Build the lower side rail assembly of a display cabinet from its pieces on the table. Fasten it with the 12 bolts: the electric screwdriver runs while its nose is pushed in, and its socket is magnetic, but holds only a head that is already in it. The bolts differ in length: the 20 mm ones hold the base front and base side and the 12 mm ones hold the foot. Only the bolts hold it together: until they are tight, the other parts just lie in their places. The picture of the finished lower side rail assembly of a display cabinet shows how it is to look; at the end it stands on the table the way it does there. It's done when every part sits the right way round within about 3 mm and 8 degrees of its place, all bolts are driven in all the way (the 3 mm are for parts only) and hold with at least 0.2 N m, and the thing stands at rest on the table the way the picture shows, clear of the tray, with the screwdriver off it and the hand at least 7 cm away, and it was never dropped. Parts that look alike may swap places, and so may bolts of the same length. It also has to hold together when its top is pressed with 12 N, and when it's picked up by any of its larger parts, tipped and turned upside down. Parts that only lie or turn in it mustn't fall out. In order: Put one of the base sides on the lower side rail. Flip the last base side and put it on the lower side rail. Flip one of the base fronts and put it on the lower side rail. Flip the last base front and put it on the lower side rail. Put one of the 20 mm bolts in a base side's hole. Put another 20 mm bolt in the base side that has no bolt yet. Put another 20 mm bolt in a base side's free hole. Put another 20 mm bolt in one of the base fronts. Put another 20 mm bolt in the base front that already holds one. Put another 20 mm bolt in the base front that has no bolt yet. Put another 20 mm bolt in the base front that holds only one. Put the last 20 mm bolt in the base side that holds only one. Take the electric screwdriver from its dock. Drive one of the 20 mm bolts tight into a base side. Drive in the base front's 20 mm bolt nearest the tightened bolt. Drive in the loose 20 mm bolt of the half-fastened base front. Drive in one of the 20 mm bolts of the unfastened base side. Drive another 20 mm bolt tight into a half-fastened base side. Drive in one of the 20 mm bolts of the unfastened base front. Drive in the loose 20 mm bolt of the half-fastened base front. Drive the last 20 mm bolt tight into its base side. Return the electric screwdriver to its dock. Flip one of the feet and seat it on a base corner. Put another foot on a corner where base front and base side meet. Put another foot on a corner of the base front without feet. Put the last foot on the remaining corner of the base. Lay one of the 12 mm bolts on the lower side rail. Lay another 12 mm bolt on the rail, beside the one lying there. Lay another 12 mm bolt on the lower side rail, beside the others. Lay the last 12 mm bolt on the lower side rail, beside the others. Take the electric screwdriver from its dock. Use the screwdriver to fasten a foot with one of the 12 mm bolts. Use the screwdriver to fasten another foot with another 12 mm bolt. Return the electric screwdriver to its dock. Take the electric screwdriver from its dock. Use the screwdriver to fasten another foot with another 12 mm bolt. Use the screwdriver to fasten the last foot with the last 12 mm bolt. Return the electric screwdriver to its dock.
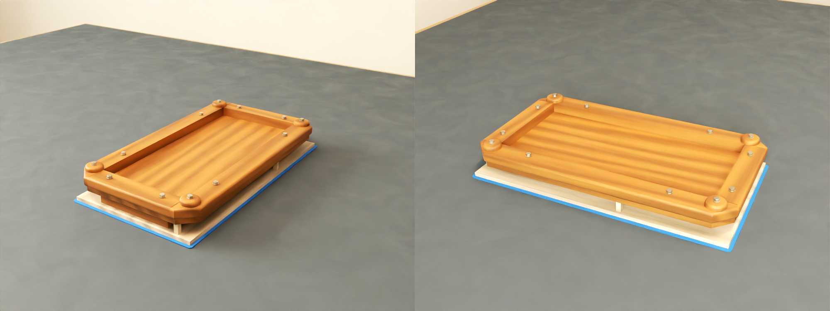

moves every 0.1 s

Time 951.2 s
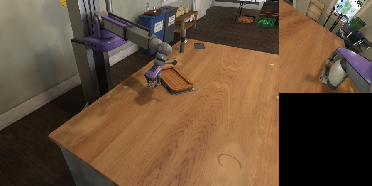C535 R523646480507600497425503434000t518533604i518563604m507532570r492529564l483531556e521593521

R545507527
R543510527501500500500
R543513526
R542514525
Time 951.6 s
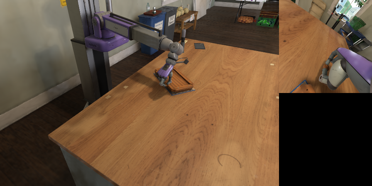C535 R542651491506600497425503434000t518533604i518563604m507532570r492529564l483531556e537597530

R538514523
R531513519
R521514513
R510514507
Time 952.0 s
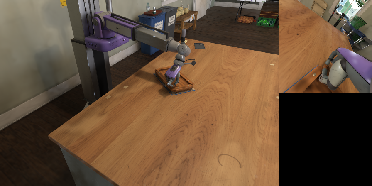C535 R553657498506600498425503434000t518533604i518563604m507532570r492529564l483531556e549602536

R503511503
Rt500508496
hold
hold
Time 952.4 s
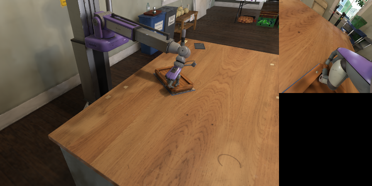C535 R554659498507600498425504434000t517533604i518563604m507532570r492529564l483531556e550605536

hold
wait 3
R499500499
R499501498
R499502498499501499500
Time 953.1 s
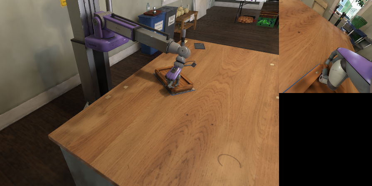C535 R554659498507600498425504434000t517533604i518563604m507532570r492529564l483531556e550605536

R499502500
R499502500500500500500
hold
R499500500t500504499i500497499
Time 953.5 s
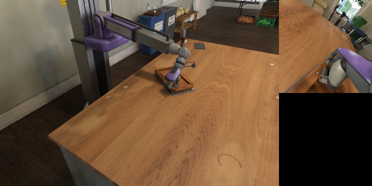C535 R554660497507600497424504435000t517533604i518563604m507532570r492529564l483531556e550606536

Rt500499500i500501500r500501500
Rr500500501
Rr500499500
Rt500498500i500501500r500500499
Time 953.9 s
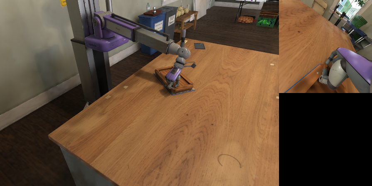C535 R554660497507600497424504435001t517533604i518564604m507532570r492529564l483531556e550606536

Rt500498500i499502500r500500499
Rt500497500i499503500
Rt500499500i500500501m500501507r499501506l500500502
Rt500496500i500503501m500501511l499500508
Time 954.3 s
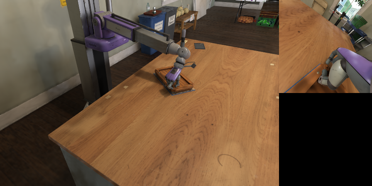C535 R554660497507600497424504435004t517530604i518566604m507532571r492529565l483531557e550606536

Rm500502511l500500506
Rm499502508r500501507l499501509
Rm499503506r500502507l500501505
R499498500t500498500i500502500m500502505l499501504
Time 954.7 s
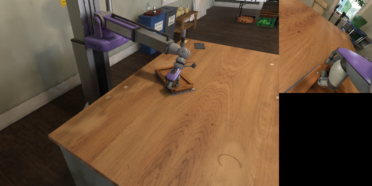C535 R554660497507600497424504435010t517527604i518569605m506534583r492530573l482531565e550606536

R499497500r499501503l500501504
R499495500
R500493501i499500500l500500503
R500492501
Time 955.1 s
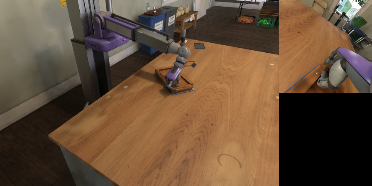C535 R554659497507600497424504435013t518525604i518571605m507536587r491531578l482532570e550605536

R499491500
R499492500
hold
hold
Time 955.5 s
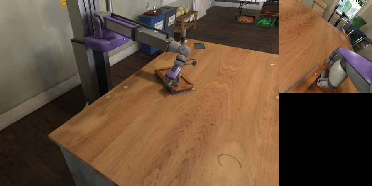C535 R554656497507600497424504435013t518525604i517570605m507536587r491531578l482532570e550603536

hold
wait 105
R499495501t500503500i500497500
R500484503t500506500i501494499
R502474511501496499500t500509500i501491499
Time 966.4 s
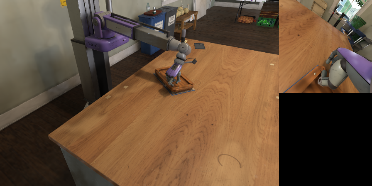C535 R554652498507600498425504434007t518529604i518566605m507536587r491531578l482532570e550601536

R506472524505489499500t500508500i501495499
R509477535509481499500i501495499
R511483540514473500500t500498499i500497499l501500500
R511489541517468501500t501503496i502490495m500499497r501499496l501500497
